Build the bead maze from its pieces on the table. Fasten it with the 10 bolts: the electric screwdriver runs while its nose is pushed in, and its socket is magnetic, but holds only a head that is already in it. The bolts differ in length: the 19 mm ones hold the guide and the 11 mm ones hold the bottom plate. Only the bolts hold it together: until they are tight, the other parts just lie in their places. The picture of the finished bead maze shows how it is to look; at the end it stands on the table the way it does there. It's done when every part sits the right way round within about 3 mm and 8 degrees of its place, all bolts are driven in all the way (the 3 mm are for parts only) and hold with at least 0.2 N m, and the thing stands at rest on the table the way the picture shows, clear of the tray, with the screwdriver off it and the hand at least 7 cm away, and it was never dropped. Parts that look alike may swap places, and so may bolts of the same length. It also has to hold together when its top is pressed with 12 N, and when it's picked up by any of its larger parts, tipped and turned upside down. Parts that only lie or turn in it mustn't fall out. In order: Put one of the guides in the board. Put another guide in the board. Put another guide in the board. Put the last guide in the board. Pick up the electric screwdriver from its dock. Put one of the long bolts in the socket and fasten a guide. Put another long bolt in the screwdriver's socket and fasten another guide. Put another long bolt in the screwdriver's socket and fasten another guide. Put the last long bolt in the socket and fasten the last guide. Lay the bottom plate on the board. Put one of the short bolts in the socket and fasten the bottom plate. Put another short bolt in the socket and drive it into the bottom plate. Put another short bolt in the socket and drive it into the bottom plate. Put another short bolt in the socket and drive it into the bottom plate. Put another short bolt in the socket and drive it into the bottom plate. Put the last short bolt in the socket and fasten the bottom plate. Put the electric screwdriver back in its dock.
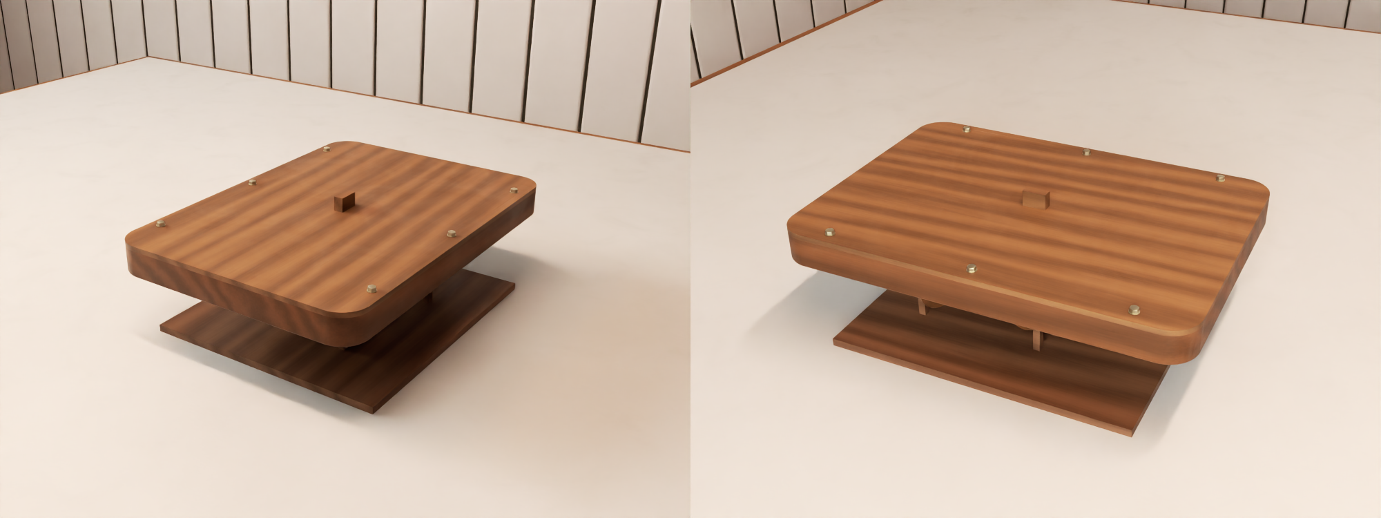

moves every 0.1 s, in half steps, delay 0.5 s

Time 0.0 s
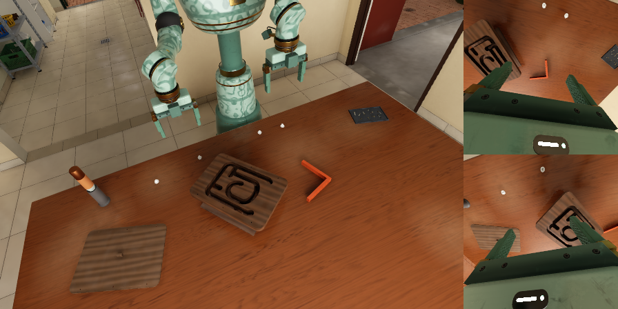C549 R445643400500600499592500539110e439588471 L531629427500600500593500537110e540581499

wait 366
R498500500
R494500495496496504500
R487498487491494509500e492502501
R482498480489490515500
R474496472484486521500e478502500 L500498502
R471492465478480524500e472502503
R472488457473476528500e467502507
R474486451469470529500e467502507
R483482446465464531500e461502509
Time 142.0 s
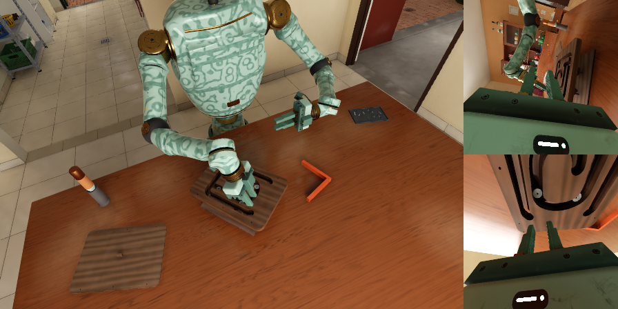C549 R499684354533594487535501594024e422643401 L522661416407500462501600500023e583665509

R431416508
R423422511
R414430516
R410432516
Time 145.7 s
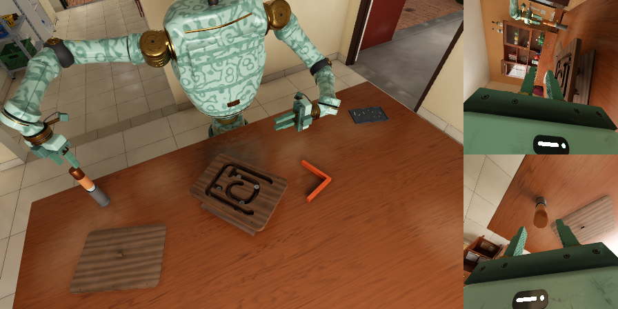C549 R348655379499600500597501476060e345592451 L522661416407500462501600500023e583665509

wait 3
R500504500
R500516502
R500530502
R500542502
R500550502
R500554502
R498554502
R498552504e499516494
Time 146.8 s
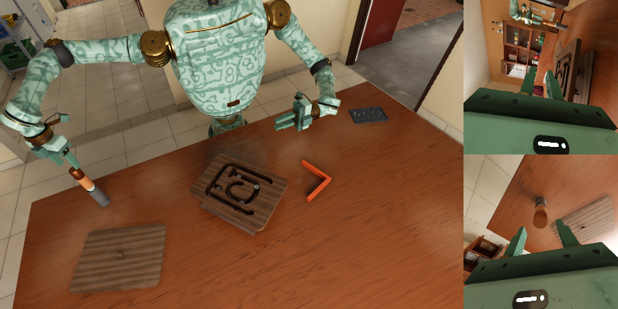C549 R348656379499600500597501476060e345592451 L522661416407500462501600500023e583665509

R498546504
R500532502498500500500
R500524502
R500518500
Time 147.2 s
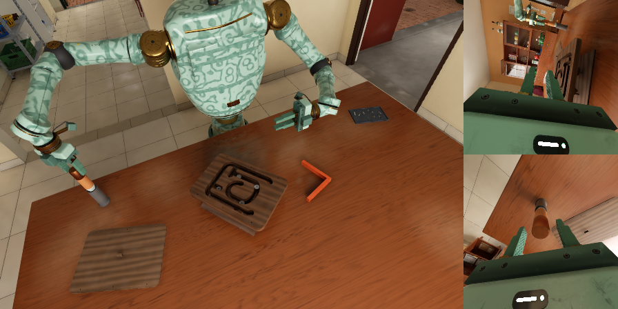C549 R348668379499600500597500476060e345595449 L522661416407500462501600500023e583665509

R500518500
hold
hold
R498498500500500500460
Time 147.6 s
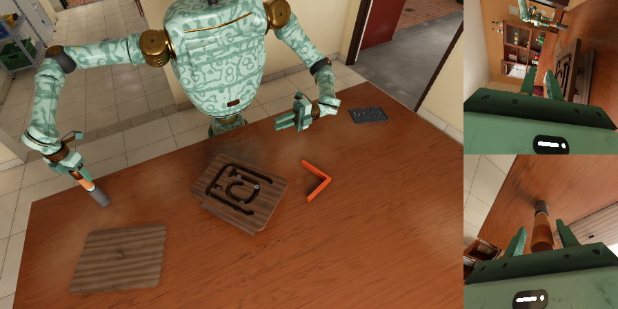C549 R348676380500600500597500476060e345597448 L522661416407500462501600500023e583665509

R500498500500500500460
R500500500500500500460
R498500502500500500490
R498500502500500500490
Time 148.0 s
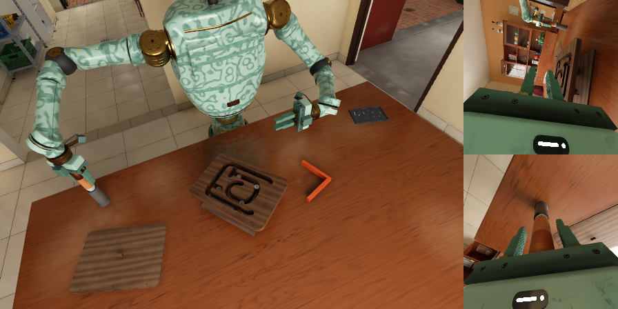C549 R348680379500600499597500476060e345598447 L522661416407500462501600500023e583665509

R498500502500500502490
hold
hold
hold
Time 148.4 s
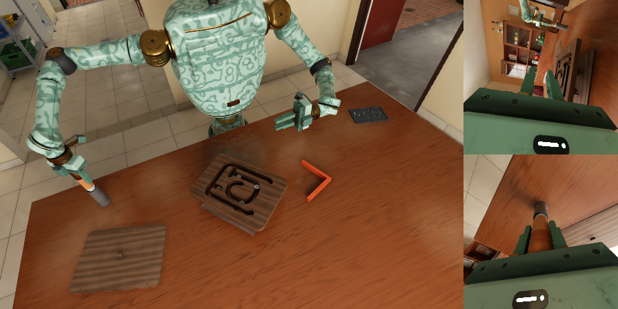C549 R348679379500600499597500476035e345598447 L523661416407500462501600500023e583665509

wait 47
R498490502 L508500505502500496487
R496470502 L523502514505500488500
R498446500 L546504524508500477500
R502424500 L571510535513500467500
R504416500 L589516540516500459500
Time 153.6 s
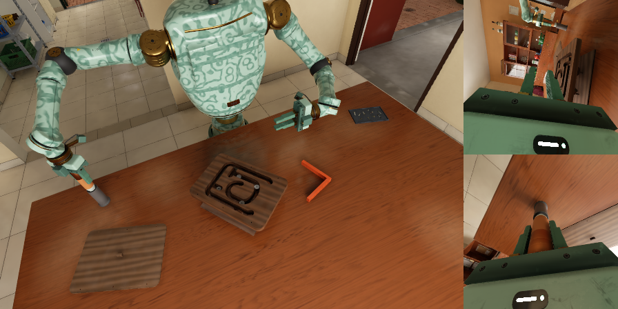C549 R348679379500600499597500476035e345597447 L522661416407500462501600500023e583665509

R502412502 L600516545518500455500
R500412502e499490512 L606516548518502453500
R498414500 L608516550518502453500
R512416499500498498500 L610518550518500455500
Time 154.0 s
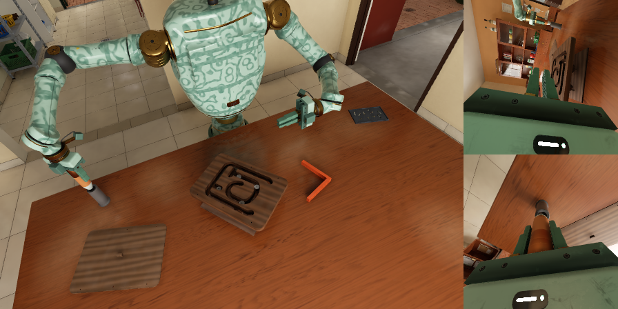C549 R347674379499600499597501476035e345596448 L527662419408510462509600503009e588660512

R538424505500496496500 L608520548518500457500
R567440512501492494500 L608524548518502455500
R595468517501490492500e500494502 L606528548518502457500
R613488520501488490500 L608530548518500457500
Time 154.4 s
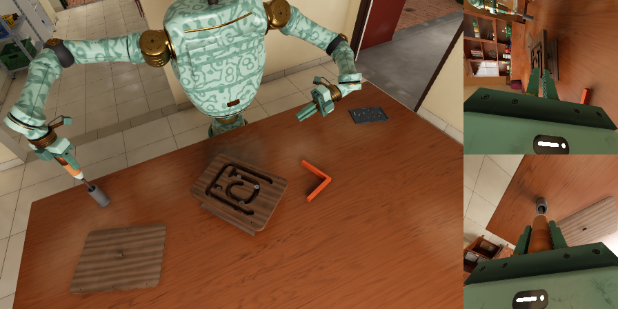C549 R348655380499600499597501476035e345592452 L550666429418545466542589516009e602639521

R616494523501486488500 L604528550516500459500
R614496522501486488500 L602526549516500461500
R613494520501486488500e504516478 L602526551515500463500
R611494518501486488500 L604526550515500465500
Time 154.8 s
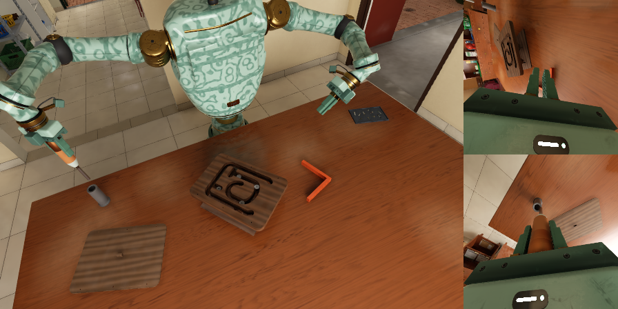C549 R357641381502600499598498480035e345589453 L572670439436572474567569527009e606626527

R609492518501486488500 L604526548515500465500
R607490516501486490500 L600522545513502467500
R613492516501486488500 L600522549513502471500
R613492518501486488500 L600522547510500475500
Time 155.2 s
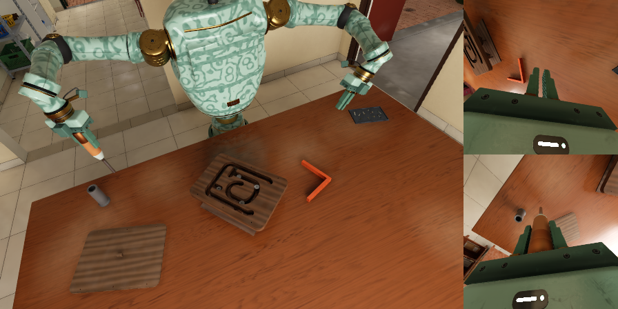C549 R380640386508600500599492489035e345590450 L594676449459590483583545533009e607619531

R611490520501486488500e535576419 L597522543510500477500
R614490522501486490500 L587520538508500479500
R616490527501486490500 L568516530506500482500
R618492525501486490500 L542514520505500488500
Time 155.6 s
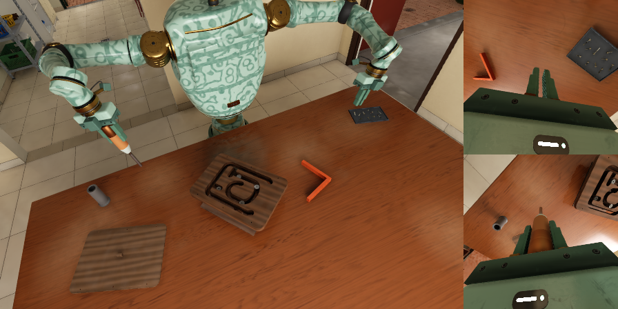C549 R402639389515599502599485499035e348597440 L615681460481598492591520536009e607616534

R617490519501488488500 L519506508
R615490516501488488500
R611490520501486488500
R610490522501486488500
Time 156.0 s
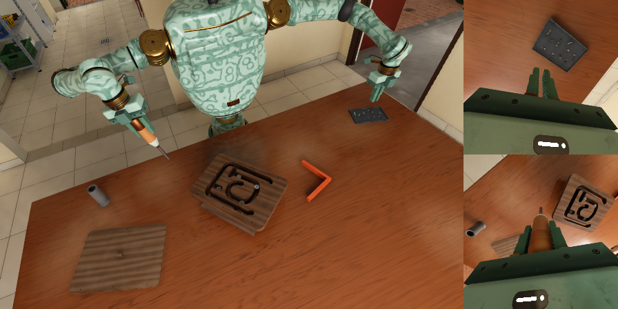C549 R426637394521598504597478508035e358613422 L634684468496600499593504537009e607615534

R612490524501488488500e595520446
R612490522501488490500
R613492520501486490500
R609490518501486488500e605518473
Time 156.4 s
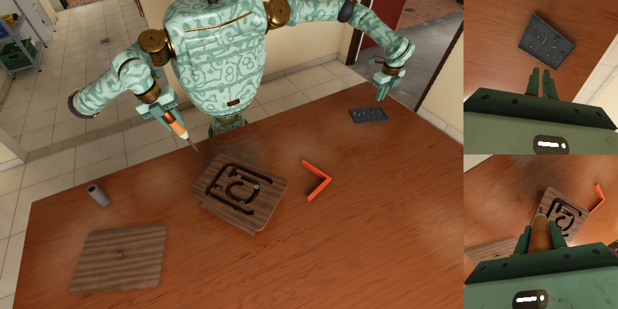C549 R450636398528596507594472517035e376619406 L638686470500600501593500537009e607616534

R605490519501488488500
R593490516501490490500
R575492513501492492500e573510494
R552492507501494494500
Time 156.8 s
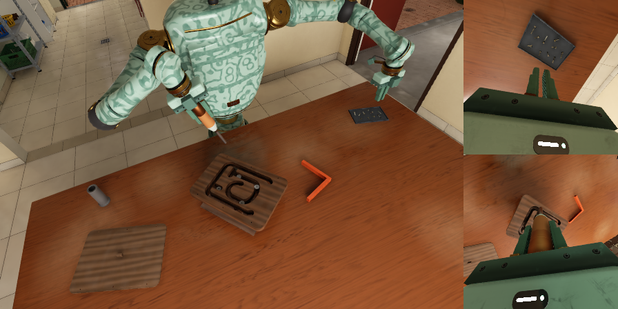C549 R470635402532594510591466525035e391622398 L638686470500600501593500537009e607616534

R532494505500498496500
R516496501
hold
R500498500
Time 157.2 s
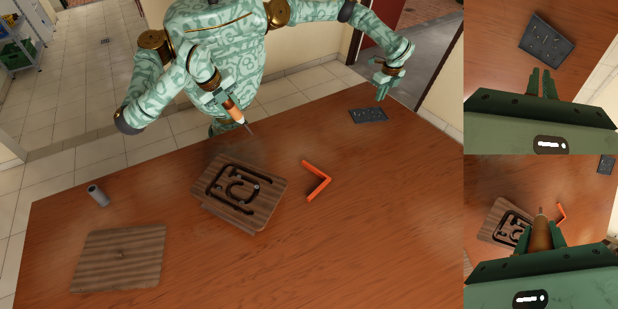C549 R494633406537592514585460534034e416624393 L638686470500600501593500537009e607616534

hold
hold
hold
hold
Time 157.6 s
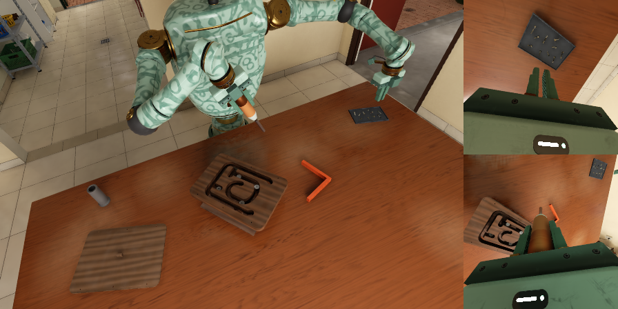C549 R501632407539591515584458535034e421625393 L638686470500600501593500537009e607616534

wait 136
L508500503
L520504506498502500500
L528522504
L534544505500502498500
L534562507500504498500
L529566509
L521562508
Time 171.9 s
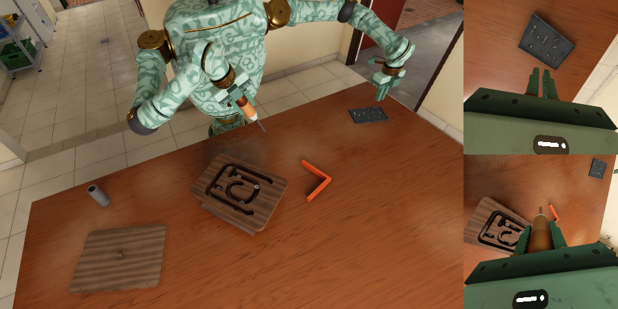C549 R501632407539591515584458535034e420625393 L639686470500600501593500537009e607617533

L514554505
L508546503
L504540502
L500528500
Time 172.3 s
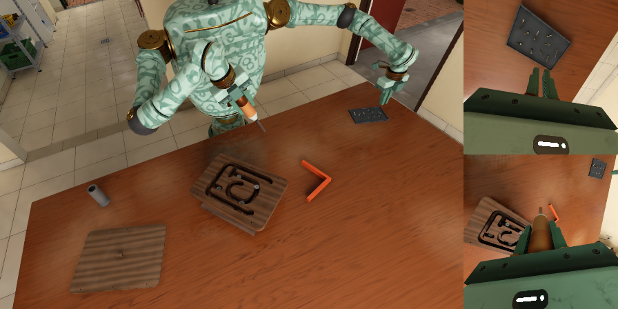C549 R501632407539591515584458535034e420625393 L646696471500600500594500535009e606624529

hold
hold
L500498502
hold
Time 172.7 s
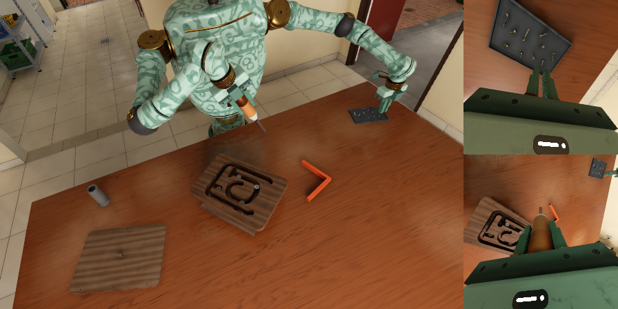C549 R501632407539591515584458535034e420625393 L649707472500600500594500535009e605631526

hold
hold
hold
hold
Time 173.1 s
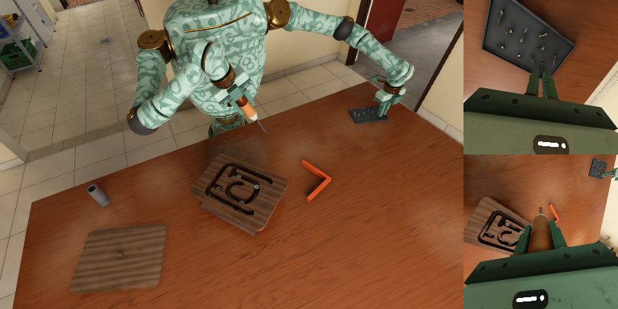C549 R501632407539591515584458535034e420625393 L649710472501600500594499535009e605631526

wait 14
L500508502
L500516504500498502500
L502516504
L502512502
L502510502
L500510500
L500508500
L498508500
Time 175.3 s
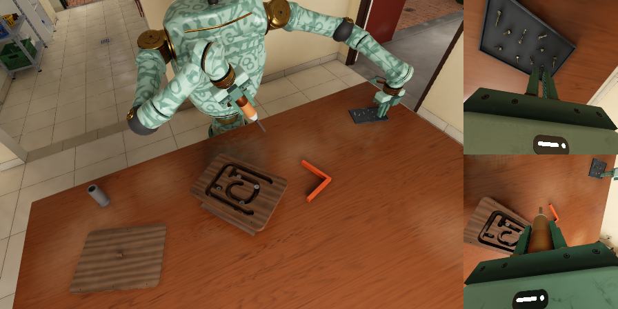C549 R501632407539591515584458535034e420625393 L649712473500600500593500536009e604633525

hold
hold
hold
hold
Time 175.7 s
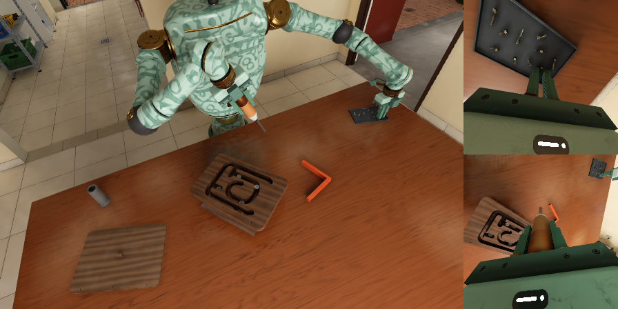C549 R501632407539591515584458535034e420625393 L649714473500600500593500536009e604634524

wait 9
L500504502500500500497
hold
hold
L498504500500500500497
hold
hold
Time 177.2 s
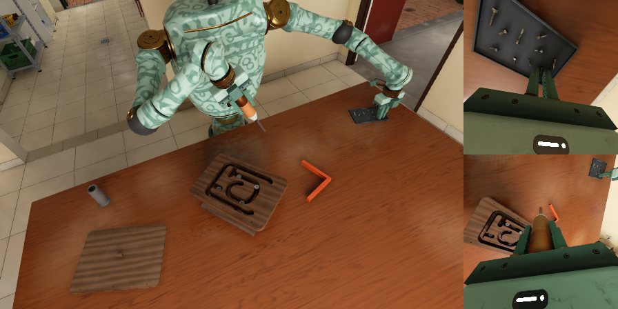C549 R500632407539591515584458535034e420625393 L649714473500600500593500536009e604634524

hold
L498490500
L498472502500502500507
L492450499500500500500
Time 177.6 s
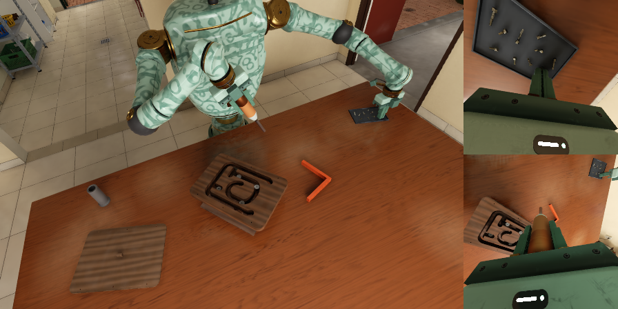C549 R500632407539591515584458535034e420625393 L649714473500600500593500536002e604634524

L478440494500496502500
L455444482497484508500
L430456472497472514500
L409464464499464516500
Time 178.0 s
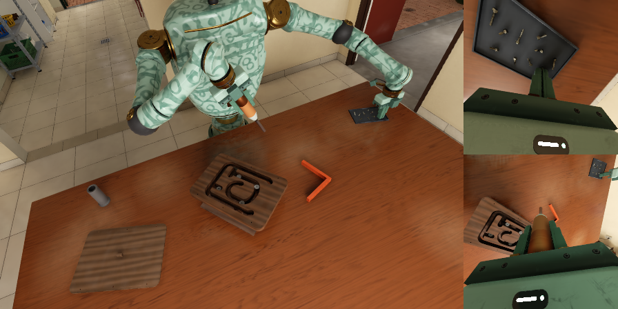C549 R501632407539591515584458535034e420625393 L649713473500600500593500536002e604633525

L399468459499460516500
L393466456496460518500
L395466456496460518500
L397468459500460522500
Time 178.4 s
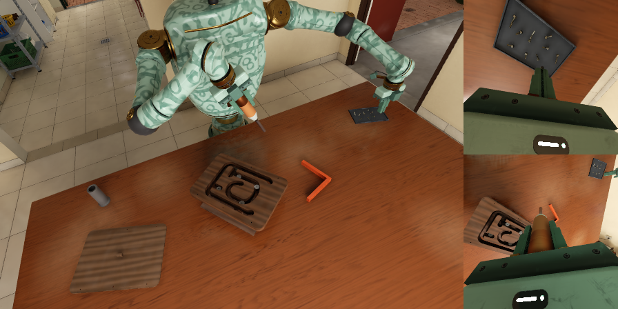C549 R501632407539591515584458535034e420625393 L643702470497600499590503543003e606626529

L397470459502462524500
L396470454502462526500
L400470453502462526500
L402472453502462526500
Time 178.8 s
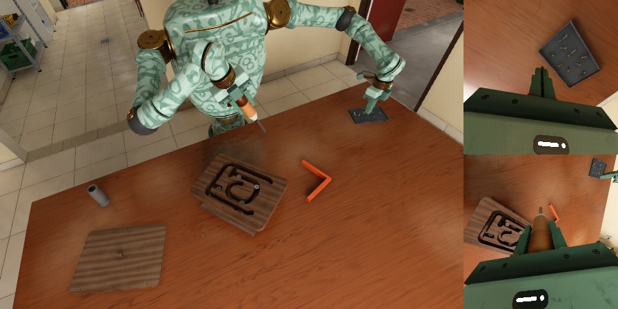C549 R501632407539591515584458535034e420625393 L622695461487599495574513566003e606623531

L400472453501460528500
L400474455505462529500
L399474459507464531500
L399476457509466533500
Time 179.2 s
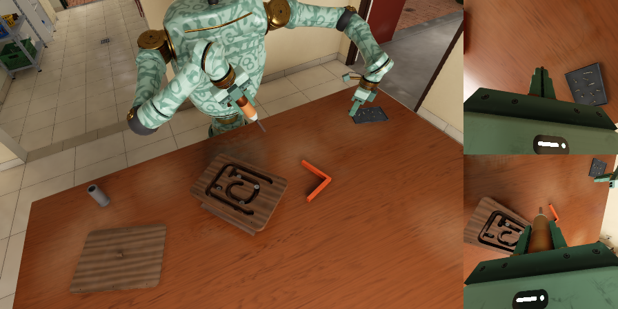C549 R501632407539591515584458535034e420625393 L601689452474596491551522583003e607624528

L398476455509466535500
L396476454511466535500
L397474457511466533500
L395478456509470533500
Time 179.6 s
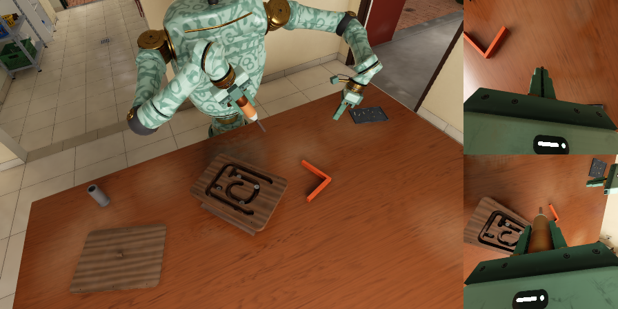C549 R501632407539591515584458535034e420625393 L581684442459590485521526594003e606629523

L395482456505476535500
L398490455503482534500
L398496451503486534500e462562454
L400498453503488532500
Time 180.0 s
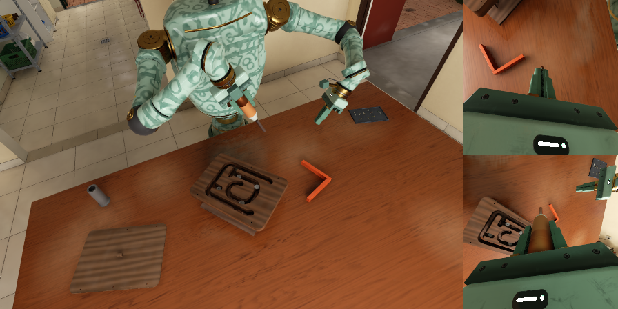C549 R501632407539591515584458535034e420625393 L560679433443579479492520598003e604635515

L401494457501488530500
L417492466500490526500
L440494475500492520500
L463496487501494512500
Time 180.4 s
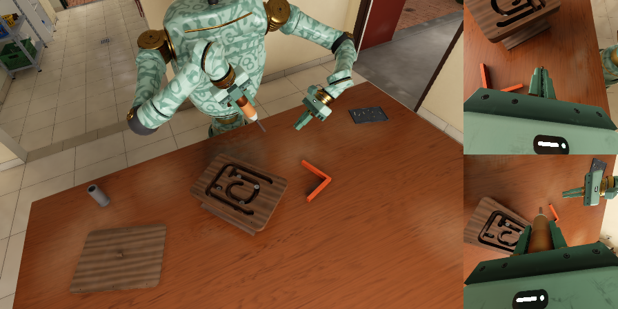C549 R501632407539591515584458535034e420625393 L538676423429565472472511596003e599645506

L484498495
hold
hold
hold
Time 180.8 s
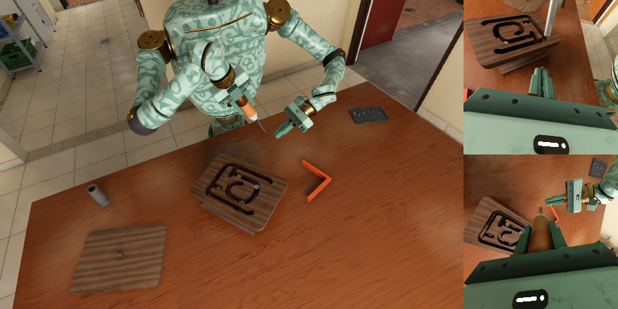C549 R501632407539591515584458535034e420625393 L520675415419550468464502593003e591654499

hold
hold
hold
hold
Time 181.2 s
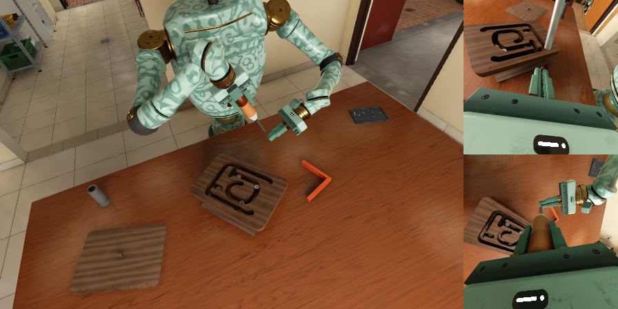C549 R501632407539591515584458535034e420625393 L517675413419547466462501593003e590655498

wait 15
L500496500
L496486500
L492474499
L490470499
L492474497
L492478497
L494484497
L496486500
L496488500
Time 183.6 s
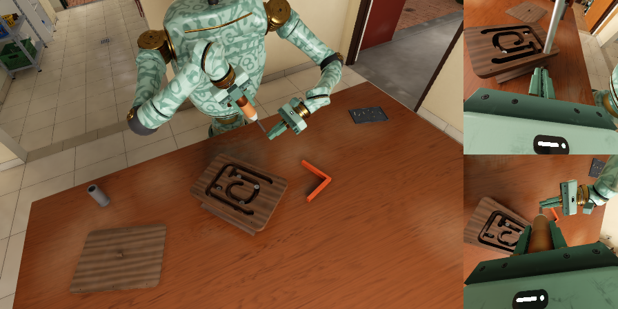C549 R501632407539591515584458535034e420625393 L516672413419547466462501593003e591654497

L496494500
L496496498
hold
L500494500
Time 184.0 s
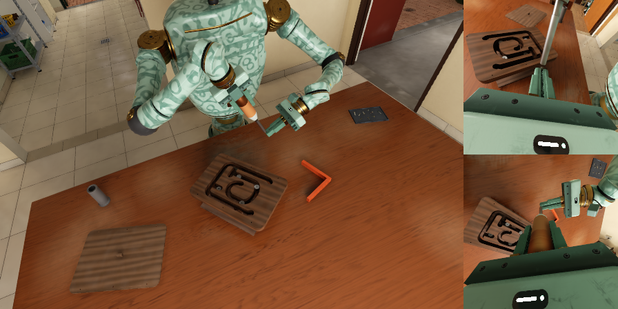C549 R501632407539591515584458535034e420625393 L515668412419547466462501593003e591652495

L502494502
L502496504
L498498504
hold
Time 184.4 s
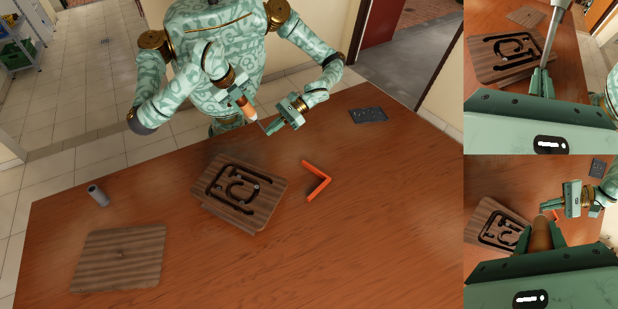C549 R501632407539591515584458535034e420624393 L514667412419548467462501593003e591652494

L496496502
L496494500
L494490497
L494486499
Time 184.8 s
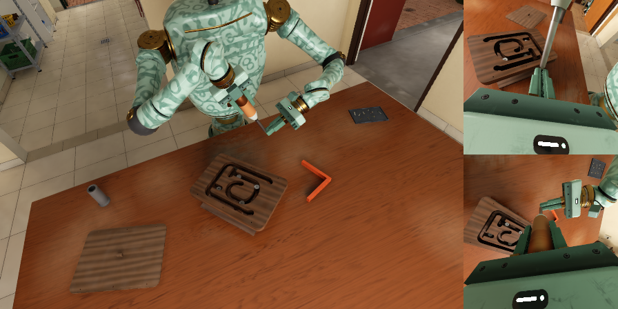C549 R501632407539591515584458535034e420625393 L514667412419548466462501593003e591652495

L494486499
L496486500498500504507
L496490500498500504507
hold
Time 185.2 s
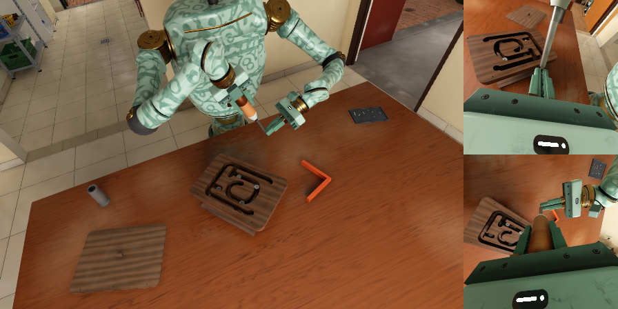C549 R500632407539591515584458535034e420624393 L514666412419548466462501593003e591652494

hold
hold
L498494502
L500498504
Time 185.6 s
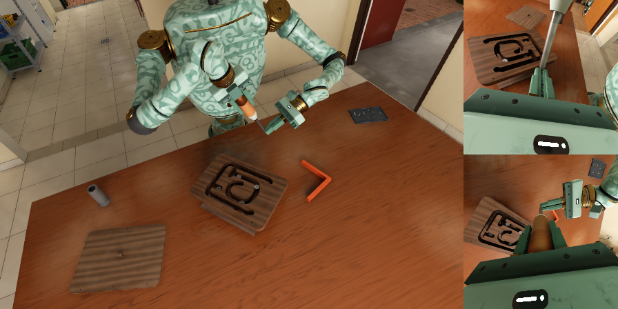C549 R500631407539591515584458535034e420624393 L514665412419548466462501593002e592651494

L500502504
L500502502
hold
hold
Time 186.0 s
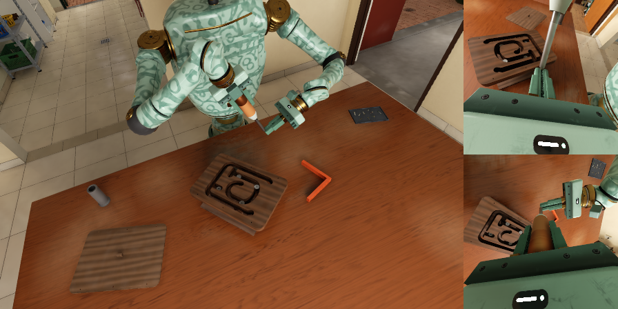C549 R500631407539591515584458535034e420624393 L514665412419547466462501593003e591652494

hold
hold
hold
hold
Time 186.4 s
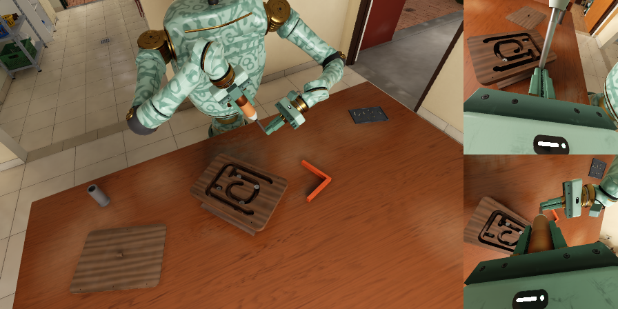C549 R500632407539591515584458535034e420624393 L514666412418547466462501593003e591652495

L502500502
L506508505
L512520505
L514528505
L512528505
L509526507e493512511
L508520505
L504512504
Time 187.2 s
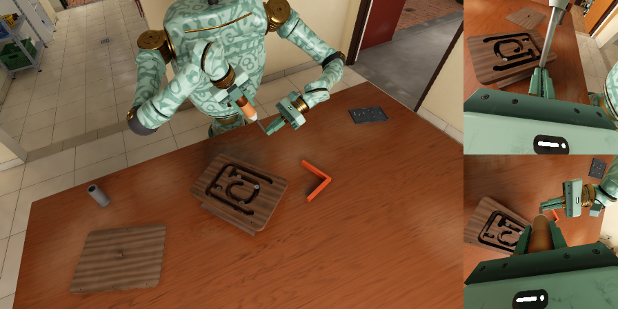C549 R501632407539591515584458535034e420625393 L515667413418546466462501593003e591652496

L500502502
hold
hold
hold
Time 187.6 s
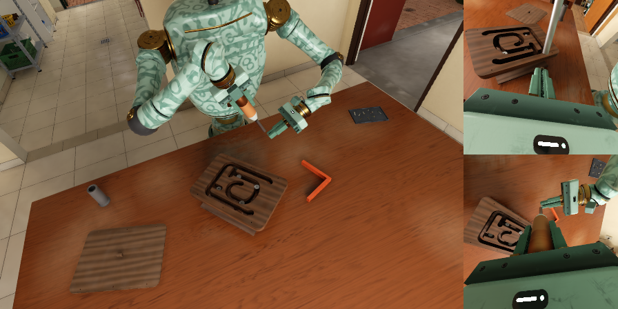C549 R501632407539591515584458535034e420625393 L517673414418546466462501593003e591654499

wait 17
L496492498
L491480493
L489474491
L489474493
L490480495
L492484497
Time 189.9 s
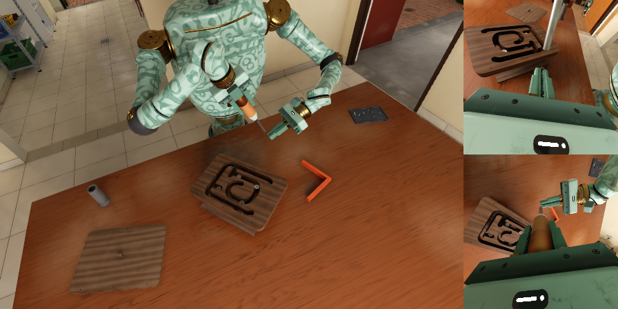C549 R501632407539591515584458535034e420625393 L517674414418546466462501593003e590655499

L494488499
L496490502
L496492502
L496494502
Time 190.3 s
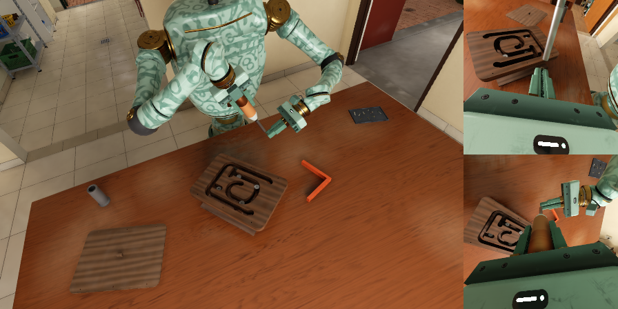C549 R501632407539591515584458535034e420625393 L515669412418547466462501593003e591653496

L498496500
hold
L502498500
L502498502500500500500
